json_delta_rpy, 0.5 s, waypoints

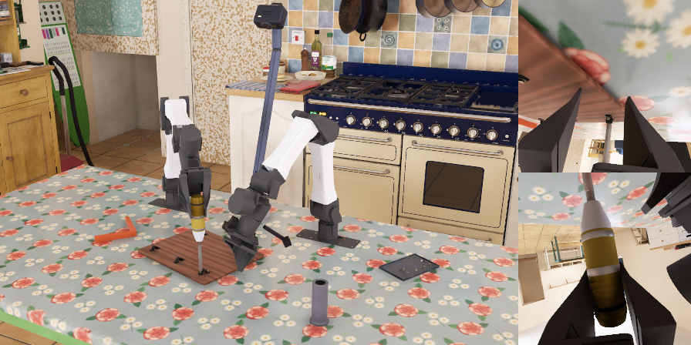R 469 91 953, 64 59 -50, -68 74 1, 36. L 378 170 783, 27 -44 -86, 83 55 -2, 55. Camera 1764 1012 1600, -83 -47 -32, -49 87 -1

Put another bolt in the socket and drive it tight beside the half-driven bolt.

{"right": {"grip": 0.35}, "left": {"position": {"x": 0.0, "y": 0.0, "z": 0.1}}}
